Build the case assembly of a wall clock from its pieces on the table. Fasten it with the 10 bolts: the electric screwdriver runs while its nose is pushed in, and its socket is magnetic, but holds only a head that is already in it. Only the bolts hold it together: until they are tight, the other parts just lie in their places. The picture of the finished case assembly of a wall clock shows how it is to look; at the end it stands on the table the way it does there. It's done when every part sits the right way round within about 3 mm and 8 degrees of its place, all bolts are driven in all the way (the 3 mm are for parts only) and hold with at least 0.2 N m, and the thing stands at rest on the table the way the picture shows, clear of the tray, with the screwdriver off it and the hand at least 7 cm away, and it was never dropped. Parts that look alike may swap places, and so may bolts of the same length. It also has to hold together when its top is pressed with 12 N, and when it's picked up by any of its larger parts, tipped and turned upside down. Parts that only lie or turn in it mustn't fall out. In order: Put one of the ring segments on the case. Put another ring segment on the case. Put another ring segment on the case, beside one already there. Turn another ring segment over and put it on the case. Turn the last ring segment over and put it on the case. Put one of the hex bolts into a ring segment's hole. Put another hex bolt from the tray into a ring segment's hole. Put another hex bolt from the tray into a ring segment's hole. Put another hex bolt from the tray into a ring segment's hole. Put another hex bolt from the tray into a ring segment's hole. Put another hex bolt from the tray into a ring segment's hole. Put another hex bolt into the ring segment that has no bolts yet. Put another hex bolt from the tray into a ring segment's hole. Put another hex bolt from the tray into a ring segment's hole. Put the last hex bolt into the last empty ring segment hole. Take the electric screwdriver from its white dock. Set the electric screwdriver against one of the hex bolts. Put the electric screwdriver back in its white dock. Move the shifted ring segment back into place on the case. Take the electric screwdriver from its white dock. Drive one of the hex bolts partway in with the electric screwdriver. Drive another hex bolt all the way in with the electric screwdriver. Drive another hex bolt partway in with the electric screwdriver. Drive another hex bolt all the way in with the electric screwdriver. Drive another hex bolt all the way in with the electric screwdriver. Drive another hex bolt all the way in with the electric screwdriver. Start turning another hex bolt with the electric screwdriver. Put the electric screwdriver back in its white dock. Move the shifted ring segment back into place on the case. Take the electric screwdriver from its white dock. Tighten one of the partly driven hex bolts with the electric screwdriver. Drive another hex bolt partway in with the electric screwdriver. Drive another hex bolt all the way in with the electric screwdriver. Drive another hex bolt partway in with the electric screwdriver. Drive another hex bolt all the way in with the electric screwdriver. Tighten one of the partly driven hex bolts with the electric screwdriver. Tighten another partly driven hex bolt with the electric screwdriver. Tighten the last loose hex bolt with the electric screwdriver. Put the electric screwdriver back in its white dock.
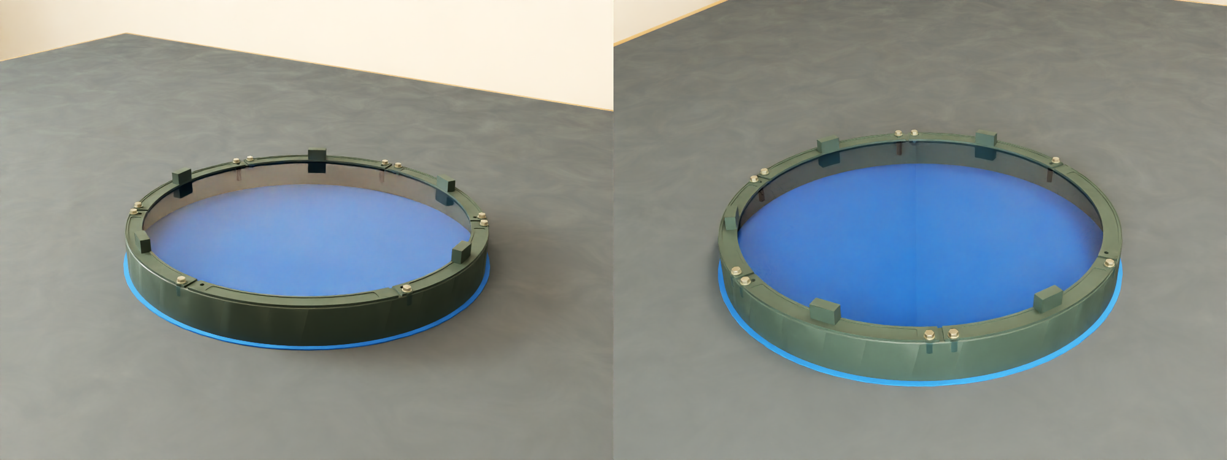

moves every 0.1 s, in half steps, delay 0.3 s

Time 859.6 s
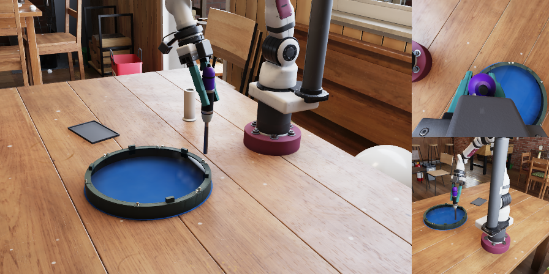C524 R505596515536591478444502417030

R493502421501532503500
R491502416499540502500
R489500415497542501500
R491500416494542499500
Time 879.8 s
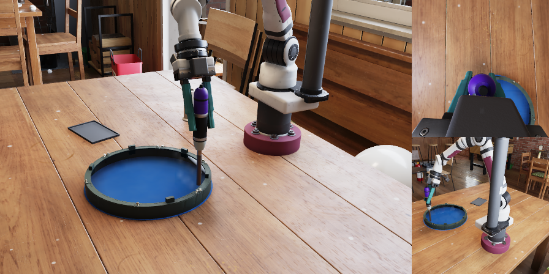C524 R500598475520591462409502458030

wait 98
R499500502
R502500505496500503500
R505502512493500505500
R506504522492500507500
R508506527491500509500
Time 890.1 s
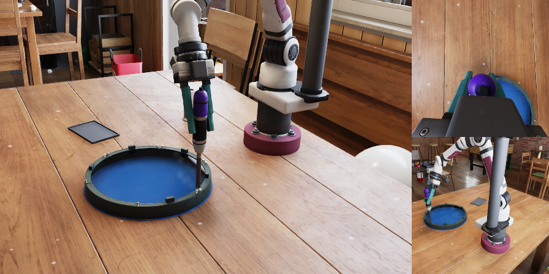C524 R500599475519591462409502458030

R508506523491500509500
R507508517492500507500
R505508512495500504500
R502506508
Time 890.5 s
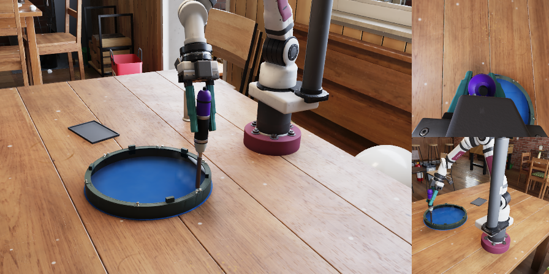C524 R501600479515589456409495459030

R501506503
R500508500
R500508500
R500510500499500502500
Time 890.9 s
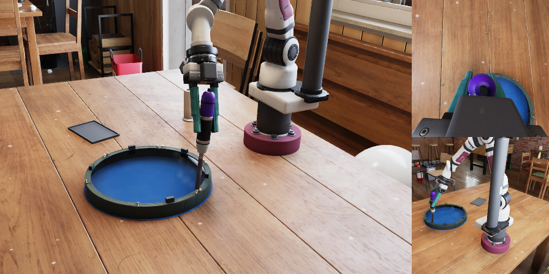C524 R502601481511587452409490459030

R500510500497500501500
R503510504496500503500
R503508506
R506508506500500500500
